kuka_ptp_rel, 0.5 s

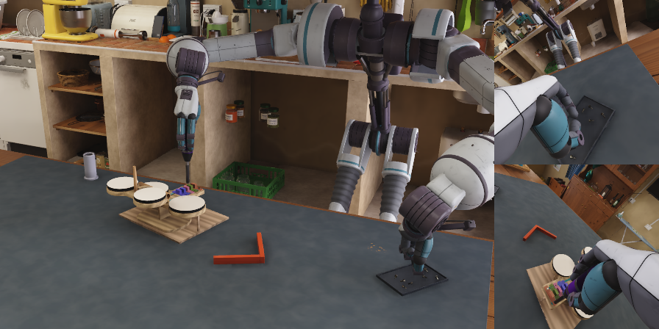R joints 38 79 -8 124 69 -60 17, 618 -407 969, 5 -3 -100, 94 34 3, 24, tips 22 36 153, 33 79 154, 9 82 154. L joints 107 39 -98 64 116 -99 -131, 731 305 789, -4 2 -100, 91 41 -3, 0, tips 24 -45 133, 27 -72 136, 9 -54 93. Torso joints 423. Base. Camera 2017 472 1547, -84 -41 -37, -44 90 0

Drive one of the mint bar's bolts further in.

R: PTP_REL {A1 0.61, A2 -0.24, A3 -0.20, A4 0.27, A5 -0.10, A6 -0.57, A7 0.26}
R: GRIP(8.9)
L: PTP_REL {A1 0.00, A2 0.03, A3 0.00, A4 0.05, A5 0.00, A6 0.01, A7 0.01}
